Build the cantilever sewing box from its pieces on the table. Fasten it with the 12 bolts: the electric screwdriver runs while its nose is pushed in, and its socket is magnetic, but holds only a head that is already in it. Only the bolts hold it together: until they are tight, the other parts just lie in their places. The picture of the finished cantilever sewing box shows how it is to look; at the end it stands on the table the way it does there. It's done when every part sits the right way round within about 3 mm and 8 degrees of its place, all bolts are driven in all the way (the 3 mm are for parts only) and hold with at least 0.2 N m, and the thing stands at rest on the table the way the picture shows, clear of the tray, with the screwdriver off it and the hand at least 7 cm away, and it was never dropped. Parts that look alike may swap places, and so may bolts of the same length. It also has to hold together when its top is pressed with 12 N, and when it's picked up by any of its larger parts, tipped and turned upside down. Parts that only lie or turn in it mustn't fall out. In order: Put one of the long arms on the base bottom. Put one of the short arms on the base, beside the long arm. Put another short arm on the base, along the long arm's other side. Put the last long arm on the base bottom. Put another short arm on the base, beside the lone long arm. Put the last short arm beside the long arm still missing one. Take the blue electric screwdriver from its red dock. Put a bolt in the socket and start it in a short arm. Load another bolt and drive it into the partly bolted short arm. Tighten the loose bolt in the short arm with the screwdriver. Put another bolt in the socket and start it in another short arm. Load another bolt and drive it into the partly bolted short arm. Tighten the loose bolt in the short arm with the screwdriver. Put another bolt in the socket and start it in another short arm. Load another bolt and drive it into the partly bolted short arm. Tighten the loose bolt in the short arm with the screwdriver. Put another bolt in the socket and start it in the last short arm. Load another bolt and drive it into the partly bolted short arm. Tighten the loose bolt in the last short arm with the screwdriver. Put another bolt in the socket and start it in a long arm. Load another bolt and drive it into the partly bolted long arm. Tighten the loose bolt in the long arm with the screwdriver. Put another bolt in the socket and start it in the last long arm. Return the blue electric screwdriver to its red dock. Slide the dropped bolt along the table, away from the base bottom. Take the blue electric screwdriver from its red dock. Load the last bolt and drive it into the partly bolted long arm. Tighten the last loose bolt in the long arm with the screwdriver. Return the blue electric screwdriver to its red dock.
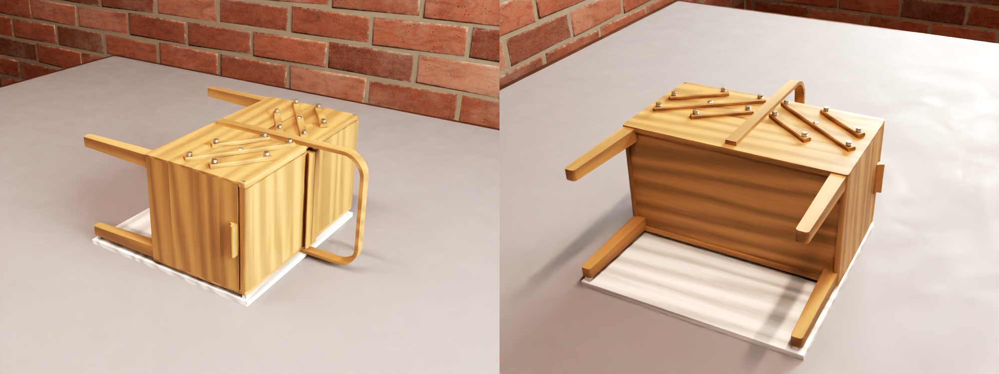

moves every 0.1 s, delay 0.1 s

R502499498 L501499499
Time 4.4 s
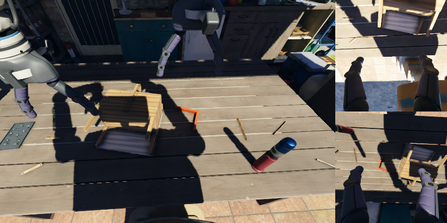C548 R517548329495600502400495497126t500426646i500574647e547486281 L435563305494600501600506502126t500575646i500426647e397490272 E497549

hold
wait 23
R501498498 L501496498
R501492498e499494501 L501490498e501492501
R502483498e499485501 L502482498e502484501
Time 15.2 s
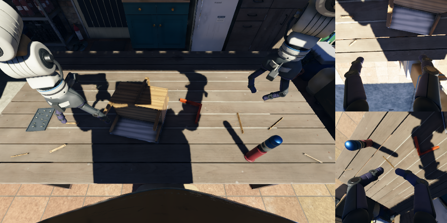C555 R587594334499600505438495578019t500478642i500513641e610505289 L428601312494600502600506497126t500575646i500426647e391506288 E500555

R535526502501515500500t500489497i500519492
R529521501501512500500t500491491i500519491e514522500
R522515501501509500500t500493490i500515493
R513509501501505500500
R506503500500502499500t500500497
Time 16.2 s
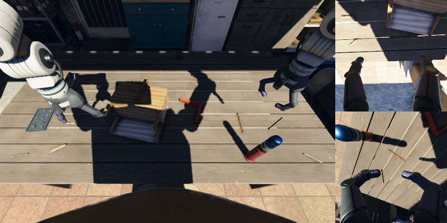C555 R602605336500600505455495589044t500470631i500530631e616514288 L428601312494600502600506497126t500575646i500426647e391506288 E500555

B499481505
B499467508
B499455512
B499446514
B499440515
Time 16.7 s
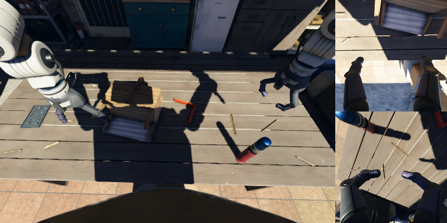C555 R603605336500600505455495589044t500469630i500530631e617514288 L429601312494600502600506496126t500575646i500426647e392506288 E500555

B499439515
B499441515
B499448513
B499457511
B499471507
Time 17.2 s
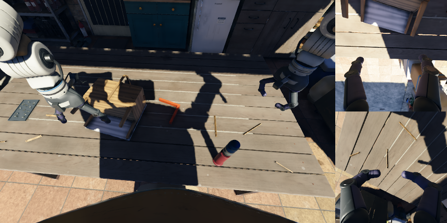C555 R601605336500600506455495589044t500469630i500530631e613514288 L428601312494600502600506497126t500575646i500426647e388506288 E500555

B499485504
hold
hold
L499499499
hold
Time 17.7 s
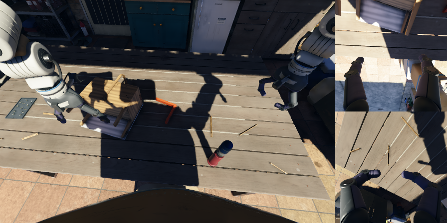C555 R601604336500600506455495589044t500469630i500530631e616514288 L428601312495600502600506497126t500575646i500426647e391507287 E500555

hold
hold
hold
hold
hold
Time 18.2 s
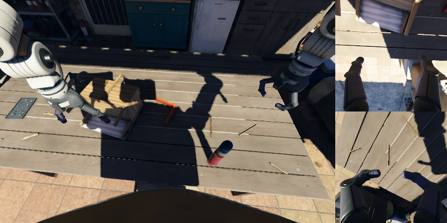C555 R602605336500600506455495589044t500469630i500530631e616514288 L428601312494600502600506496126t500575646i500426647e391506288 E500555

hold
R500502499
R500510499
R500521499
R500533498e501526507
R501543499
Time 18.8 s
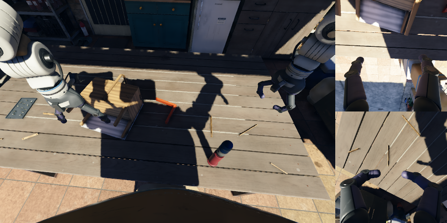C555 R602609336500600505455495589044t500469630i500530630e616517289 L428601312494600502600506497126t500575646i500426647e391507288 E500555

R501548499e499537508
R500549499
R500550499
R500547499
R499545499
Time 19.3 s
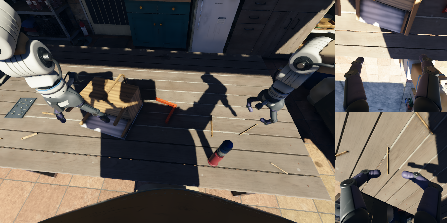C555 R602634336500600505455496589044t500469630i500530630e615534293 L428600312494600502600506497126t500575646i500426647e390506287 E500555

R499540499
R499529499
R499517499
R500507498
hold
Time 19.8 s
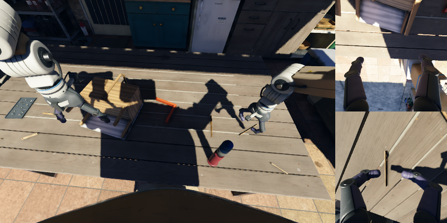C555 R602653336500600505455496589044t500469630i500530630e610547295 L428600312494600502600506497126t500575646i500426647e390506287 E500555

R499498499
hold
hold
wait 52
R501499499
R503504499
